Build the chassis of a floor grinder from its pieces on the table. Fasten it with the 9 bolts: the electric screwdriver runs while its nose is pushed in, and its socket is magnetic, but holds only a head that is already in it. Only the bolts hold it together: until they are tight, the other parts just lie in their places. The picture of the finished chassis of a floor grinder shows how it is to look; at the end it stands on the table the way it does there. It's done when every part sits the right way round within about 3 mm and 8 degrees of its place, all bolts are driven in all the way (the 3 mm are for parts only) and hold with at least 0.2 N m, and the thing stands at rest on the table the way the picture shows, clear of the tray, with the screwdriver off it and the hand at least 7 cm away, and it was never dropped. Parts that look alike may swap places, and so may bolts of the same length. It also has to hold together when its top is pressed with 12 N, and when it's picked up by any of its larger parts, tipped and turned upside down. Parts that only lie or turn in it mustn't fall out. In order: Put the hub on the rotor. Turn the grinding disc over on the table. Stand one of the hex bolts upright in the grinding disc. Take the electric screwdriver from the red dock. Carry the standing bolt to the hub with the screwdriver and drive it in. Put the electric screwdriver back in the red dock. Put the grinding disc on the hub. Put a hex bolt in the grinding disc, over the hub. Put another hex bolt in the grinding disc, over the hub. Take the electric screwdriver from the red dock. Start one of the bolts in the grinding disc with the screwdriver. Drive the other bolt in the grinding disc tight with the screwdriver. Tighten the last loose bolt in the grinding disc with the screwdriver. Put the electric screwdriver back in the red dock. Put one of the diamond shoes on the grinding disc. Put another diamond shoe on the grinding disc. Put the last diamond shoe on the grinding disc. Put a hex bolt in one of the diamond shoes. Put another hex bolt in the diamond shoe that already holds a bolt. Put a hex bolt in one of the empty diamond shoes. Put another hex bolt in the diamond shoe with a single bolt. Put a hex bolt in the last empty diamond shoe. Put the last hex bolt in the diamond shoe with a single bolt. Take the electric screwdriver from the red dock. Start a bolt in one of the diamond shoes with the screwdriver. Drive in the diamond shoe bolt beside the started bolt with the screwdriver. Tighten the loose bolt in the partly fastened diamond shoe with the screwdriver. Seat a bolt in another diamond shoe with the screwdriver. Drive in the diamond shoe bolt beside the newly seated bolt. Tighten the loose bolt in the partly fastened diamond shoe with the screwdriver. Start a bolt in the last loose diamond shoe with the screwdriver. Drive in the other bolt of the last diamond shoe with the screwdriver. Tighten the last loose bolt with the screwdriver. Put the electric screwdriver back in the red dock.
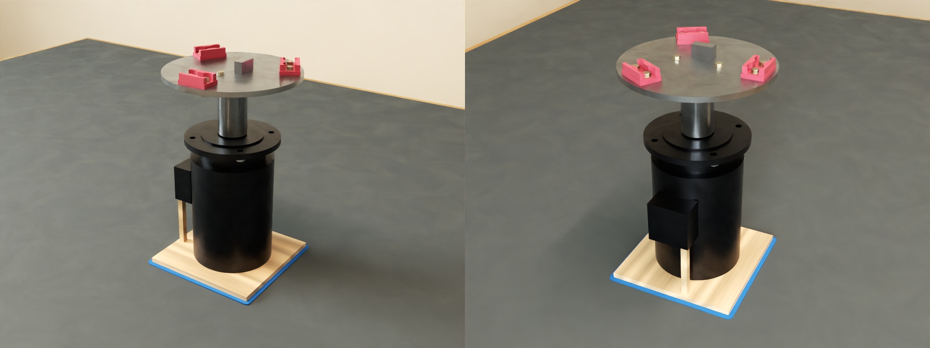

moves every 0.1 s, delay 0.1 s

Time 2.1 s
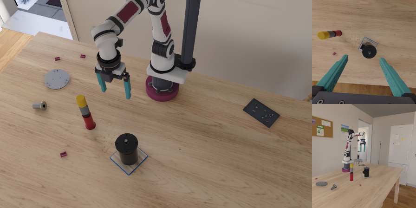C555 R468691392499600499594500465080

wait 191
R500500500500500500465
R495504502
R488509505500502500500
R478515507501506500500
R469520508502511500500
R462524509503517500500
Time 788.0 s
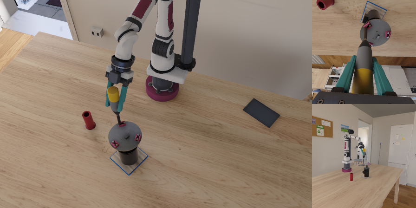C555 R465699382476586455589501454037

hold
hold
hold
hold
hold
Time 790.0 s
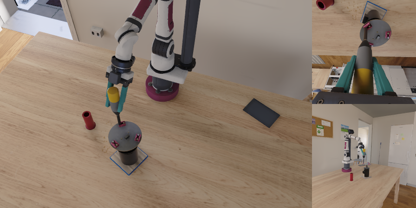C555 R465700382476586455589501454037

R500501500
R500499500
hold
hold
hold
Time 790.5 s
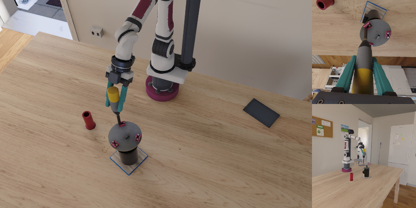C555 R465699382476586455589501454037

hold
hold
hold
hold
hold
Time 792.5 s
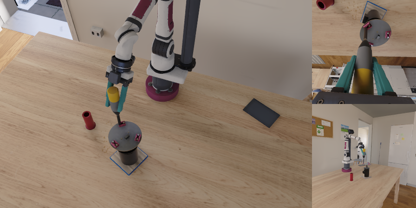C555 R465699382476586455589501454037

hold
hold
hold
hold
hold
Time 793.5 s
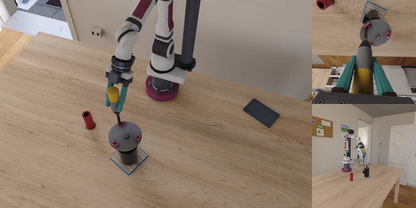C555 R465699382476586455589501454037

hold
hold
hold
hold
hold
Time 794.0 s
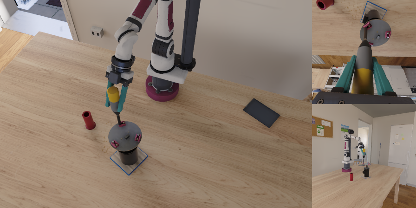C555 R465699382476586455589501454037

hold
hold
hold
hold
hold
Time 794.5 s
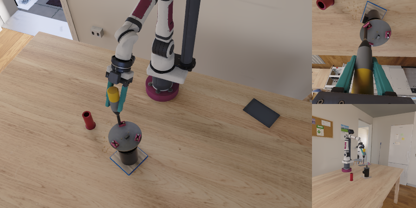C555 R465699382476586455589501454037

hold
R500500500
R500497500
R499494500
R499492500
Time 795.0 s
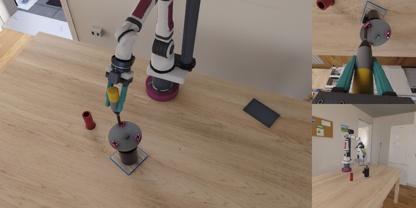C555 R465699382476586455589501454037

R501492500
R502494500
R504495501
R506497502
R507499502
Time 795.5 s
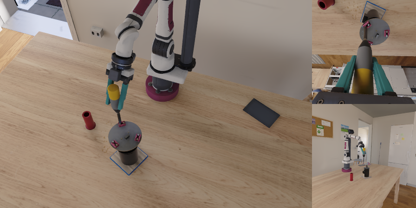C555 R466696382476586455589501454037

R506500501
R504500500
R502499500
hold
hold
hold
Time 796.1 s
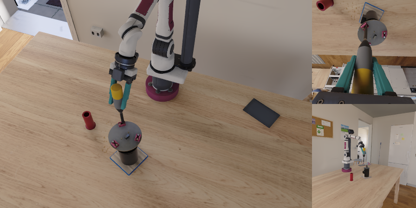C555 R468696383476586455589501454037

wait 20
R501500501
R502502503
R502503503
R501503502
R500502501
R500501500
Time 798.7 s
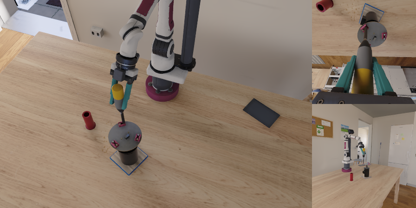C555 R469698384476586455589501454037

R500501500
R501501500
hold
hold
R500501499
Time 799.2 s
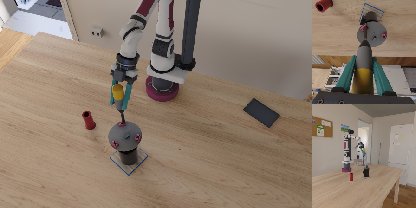C555 R469698383476586455589501454037

R500502499
R500502500
R500502500
R500503500
hold
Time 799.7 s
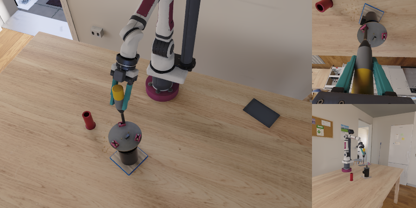C555 R469699383476586455589501454037

R500503500
hold
hold
hold
hold
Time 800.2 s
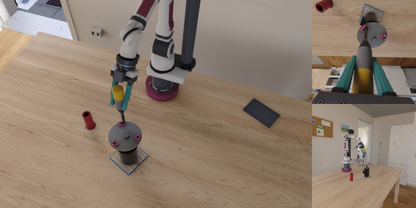C555 R469699383476586455589501454037

hold
R500500501
hold
R500501500
hold
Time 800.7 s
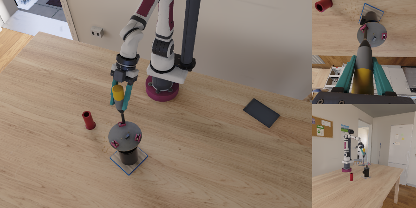C555 R469699383476586455589500454037

hold
hold
hold
hold
hold
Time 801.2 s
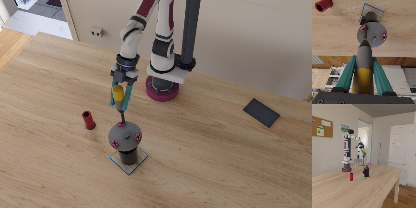C555 R469699383476586455589501454037

hold
hold
hold
hold
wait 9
R500502500
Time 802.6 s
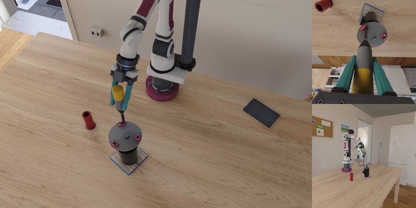C555 R469699383476586455589501454037

hold
R500503500
hold
hold
R500502500
R500503500
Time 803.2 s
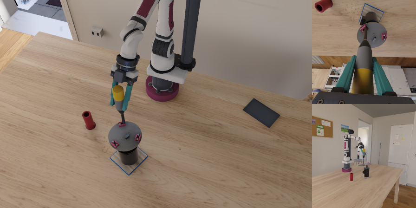C555 R469700383476586455589501454037

hold
hold
R500503500
hold
hold
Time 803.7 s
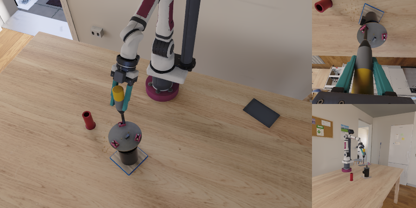C555 R469700383476586455589501454037

R500503500
hold
hold
R500503500
hold
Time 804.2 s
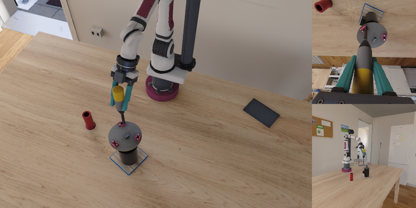C555 R469700383476586455589501454037

hold
R500503500
hold
R500504500
hold
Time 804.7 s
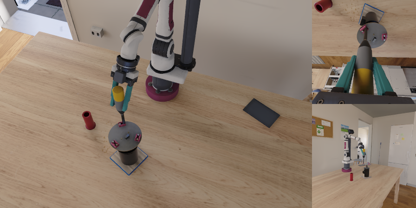C555 R469700383476586455589501454037

hold
hold
hold
hold
hold
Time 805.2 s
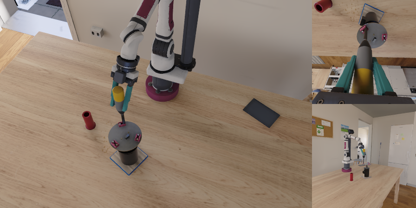C555 R469701383476586455589501454037

hold
R500503500
hold
hold
R500504500
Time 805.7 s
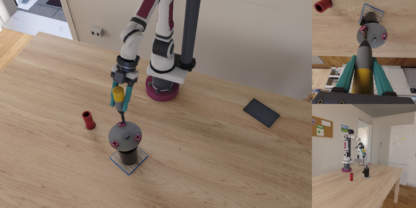C555 R469701383476586455589501454037

hold
R500503500
hold
hold
hold
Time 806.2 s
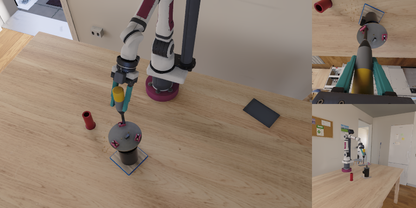C555 R469701383476586455589501454037

hold
R500503500
hold
hold
hold
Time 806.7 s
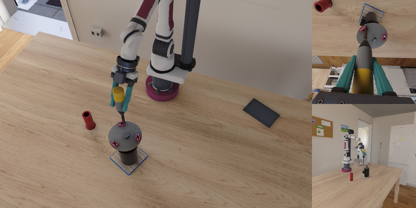C555 R469701383476586455589501455037

R500504500
R500503500
R500500500
R500498500
R500501500
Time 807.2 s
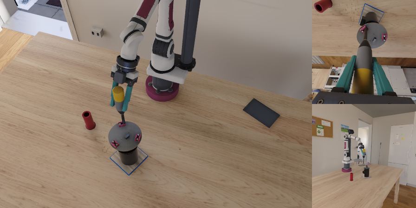C555 R469700383476586455589501454037

R500504500
hold
hold
hold
hold
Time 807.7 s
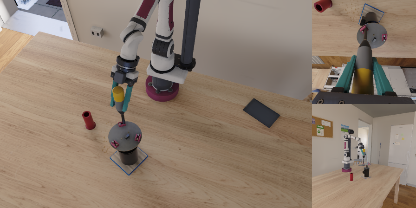C555 R469701383476586455589501454037

hold
hold
hold
hold
hold
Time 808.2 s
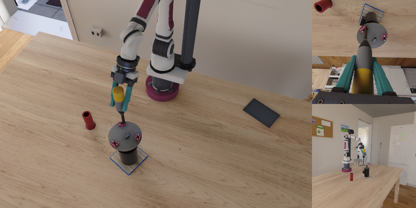C555 R469701383476586455589501454037

hold
hold
hold
hold
hold
